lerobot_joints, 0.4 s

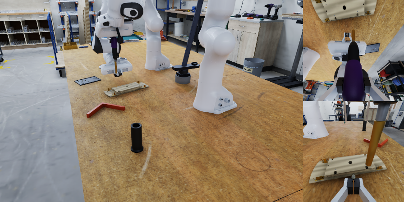R joints -11 28 24 146 96 63 7, 399 -92 76, -4 96 -26, 100 4 0, 2. L joints 17 -3 30 135 32 31 -63, 425 -59 287, 4 -42 -90, 100 9 1, 34. Camera 692 1173 509, -33 -84 -44, -93 37 0
{"right_j1.pos": -10.5, "right_j2.pos": 28.2, "right_j3.pos": 24.4, "right_j4.pos": 145.9, "right_j5.pos": 95.7, "right_j6.pos": 62.6, "right_j7.pos": 7.2, "right_grip.pos": 2, "left_j1.pos": 17.4, "left_j2.pos": -2.8, "left_j3.pos": 29.8, "left_j4.pos": 134.6, "left_j5.pos": 32.4, "left_j6.pos": 31.4, "left_j7.pos": -63.0, "left_grip.pos": 43}

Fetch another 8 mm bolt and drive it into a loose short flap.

{"right_j1.pos": -10.5, "right_j2.pos": 28.1, "right_j3.pos": 24.5, "right_j4.pos": 146.0, "right_j5.pos": 95.8, "right_j6.pos": 62.5, "right_j7.pos": 7.2, "right_grip.pos": 0, "left_j1.pos": 19.1, "left_j2.pos": -4.7, "left_j3.pos": 31.6, "left_j4.pos": 135.5, "left_j5.pos": 33.5, "left_j6.pos": 30.9, "left_j7.pos": -60.4, "left_grip.pos": 0}
